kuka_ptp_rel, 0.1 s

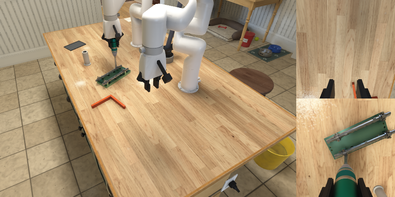R joints 13 -8 28 129 5 58 -49, 372 -42 203, 0 0 -100, 100 -4 0, 37. L joints -33 -15 7 125 2 69 67, 423 501 269, 0 0 -100, 100 7 0, 34. Camera 769 1074 771, -38 -65 -66, -87 50 0

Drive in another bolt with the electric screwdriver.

R: PTP_REL {A1 0.00, A2 -0.04, A3 -0.01, A4 -0.15, A5 0.01, A6 0.18, A7 -0.01}
R: GRIP(0.0)
